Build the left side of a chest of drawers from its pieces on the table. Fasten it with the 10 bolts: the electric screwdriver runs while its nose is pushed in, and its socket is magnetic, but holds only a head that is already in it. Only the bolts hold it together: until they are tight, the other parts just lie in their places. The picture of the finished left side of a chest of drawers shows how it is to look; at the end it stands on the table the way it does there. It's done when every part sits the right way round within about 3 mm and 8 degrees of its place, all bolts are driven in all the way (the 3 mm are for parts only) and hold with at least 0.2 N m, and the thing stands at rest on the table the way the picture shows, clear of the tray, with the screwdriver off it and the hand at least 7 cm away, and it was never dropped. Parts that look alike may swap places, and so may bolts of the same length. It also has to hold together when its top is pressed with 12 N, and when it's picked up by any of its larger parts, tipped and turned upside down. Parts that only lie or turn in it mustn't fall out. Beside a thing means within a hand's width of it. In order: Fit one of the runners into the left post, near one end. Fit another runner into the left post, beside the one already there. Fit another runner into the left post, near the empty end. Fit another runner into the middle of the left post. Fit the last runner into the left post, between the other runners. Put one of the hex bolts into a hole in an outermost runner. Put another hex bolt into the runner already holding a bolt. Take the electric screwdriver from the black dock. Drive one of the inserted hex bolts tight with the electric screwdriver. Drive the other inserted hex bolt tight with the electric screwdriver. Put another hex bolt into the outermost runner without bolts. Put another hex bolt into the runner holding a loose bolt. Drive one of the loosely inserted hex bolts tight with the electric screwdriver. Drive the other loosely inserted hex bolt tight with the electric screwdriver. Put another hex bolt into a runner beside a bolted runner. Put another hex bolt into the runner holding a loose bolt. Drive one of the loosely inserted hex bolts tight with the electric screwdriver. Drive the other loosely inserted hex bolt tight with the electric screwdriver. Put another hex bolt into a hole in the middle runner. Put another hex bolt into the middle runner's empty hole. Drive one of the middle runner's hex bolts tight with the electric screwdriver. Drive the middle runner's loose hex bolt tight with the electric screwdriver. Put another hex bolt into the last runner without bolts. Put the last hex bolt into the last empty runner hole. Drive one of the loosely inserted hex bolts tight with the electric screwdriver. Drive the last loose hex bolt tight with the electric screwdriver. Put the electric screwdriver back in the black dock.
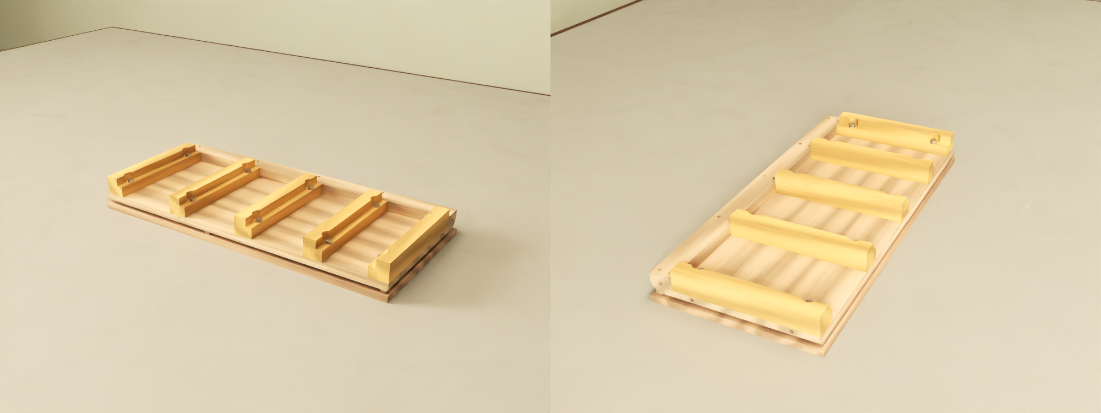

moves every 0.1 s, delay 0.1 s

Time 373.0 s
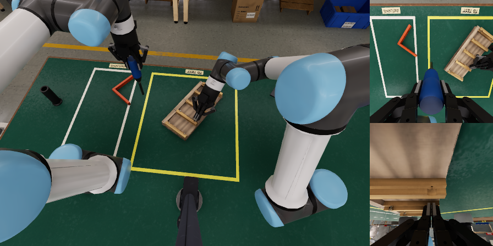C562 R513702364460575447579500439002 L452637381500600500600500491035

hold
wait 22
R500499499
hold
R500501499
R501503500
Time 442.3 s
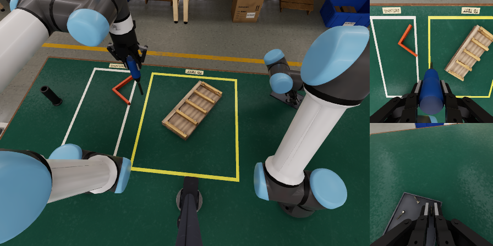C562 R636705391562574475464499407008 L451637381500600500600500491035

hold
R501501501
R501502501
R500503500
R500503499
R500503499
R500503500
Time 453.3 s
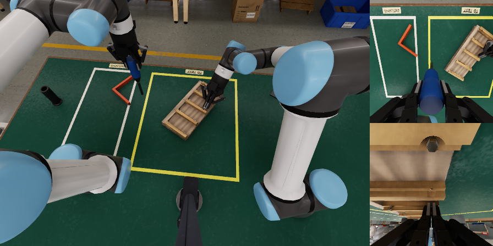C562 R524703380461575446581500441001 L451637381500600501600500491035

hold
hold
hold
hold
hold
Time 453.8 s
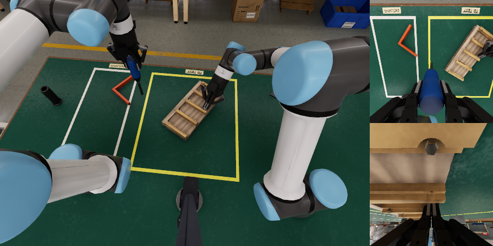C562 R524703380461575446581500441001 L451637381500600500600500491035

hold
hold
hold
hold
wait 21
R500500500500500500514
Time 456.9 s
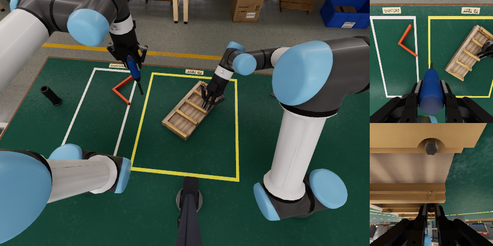C562 R525703380461575446581500441014 L451637381500600500600500491035

R502498502
R502496503
R502492504 L503500500
R503487503 L508501501
R503483505 L516503503
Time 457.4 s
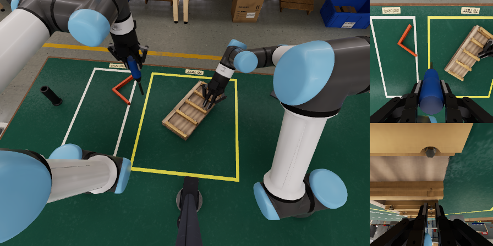C562 R526700381461575446581500441014 L453637381500600501600500491035

R502482507 L525505504
R502484512499500500500 L536506505
R502490520498500501500 L544506506
R502498527497500502495 L550508506
R503504531497499502500 L551509506
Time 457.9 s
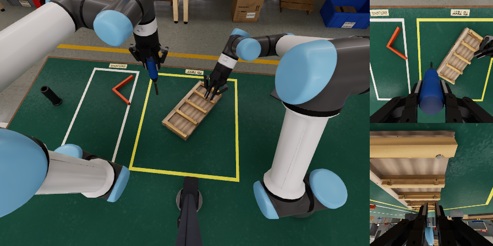C562 R527693390460573445581500441011 L474641384499600500600501491035

R503510531498499502500 L551510507
R502514527498500502500 L550511508
R501516520 L545513508
R500516512499500501500 L538514506
R500514505 L529515504
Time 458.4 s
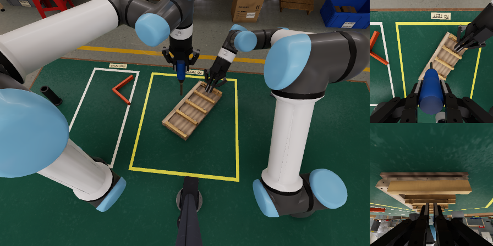C562 R528700403459570442581500441008 L499648389499600500600501491035

R500512501 L520517503
R500508500 L510515502
R500506500 L503513500
R500503500 L500509500
R500503500 L500505500
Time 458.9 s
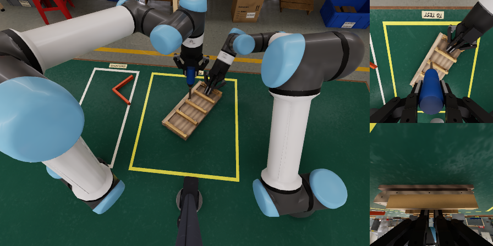C562 R528704403458570442581500441008 L505656389500600500600500491035

L500501500
hold
hold
hold
hold
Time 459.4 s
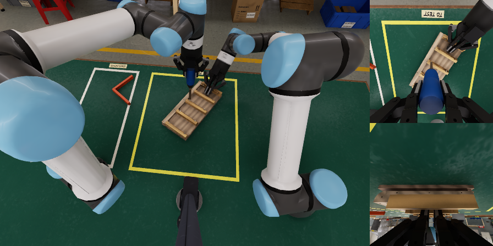C562 R528704403458570442581500441008 L505657389500600501600500491035

hold
hold
hold
hold
hold
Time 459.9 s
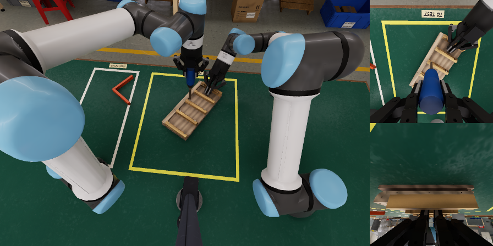C562 R528704403458570442581500441008 L505657389500600501600500491035

hold
hold
hold
hold
hold
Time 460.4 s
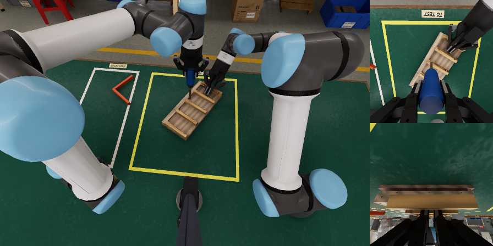C562 R528704403458570442581500441008 L505657389500600501600500491035

hold
hold
hold
hold
hold
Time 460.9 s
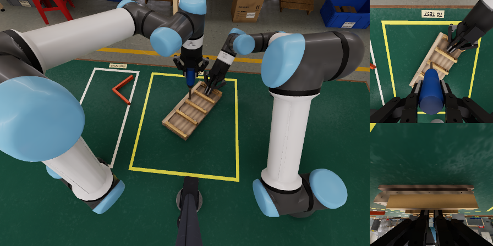C562 R528704403458570442581500441008 L505657389500600501600500491035

hold
hold
hold
hold
hold
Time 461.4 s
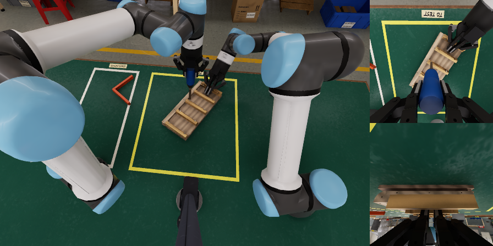C562 R528704403458570442581500441008 L505657389500600501600500491035

hold
hold
hold
L500500501
L500503501
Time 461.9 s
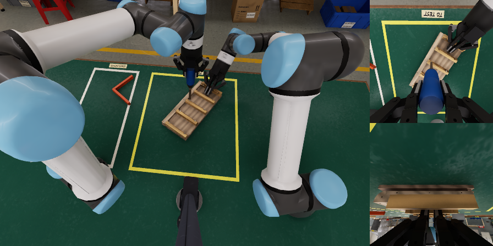C562 R528704403458570442581500441008 L505657389500600501600500491035

L499505501
L499506501
L500505500
L500505500
L500506500
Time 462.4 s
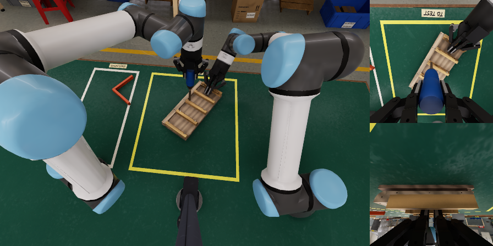C562 R528704403458570442581500441008 L505659390500600500600500491035

hold
hold
L500504500
L500504500
hold
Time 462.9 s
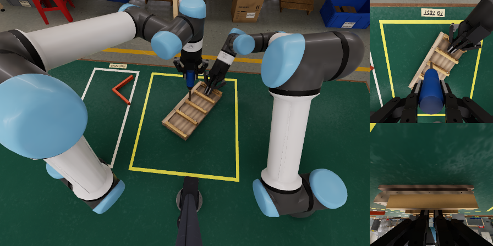C562 R528704403458570442581500441008 L505660390500600500600500491035

L500504499
L500505499
hold
hold
hold
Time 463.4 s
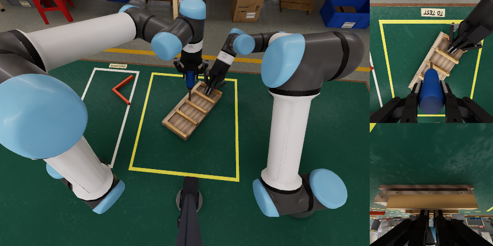C562 R528704403458570442581500441008 L505661390500600501600500491035

hold
hold
hold
hold
hold
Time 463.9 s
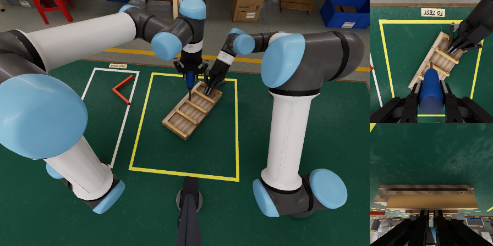C562 R528704403458570442581500441008 L505661390500600501600500491035

L499504500
L499505500
hold
hold
hold
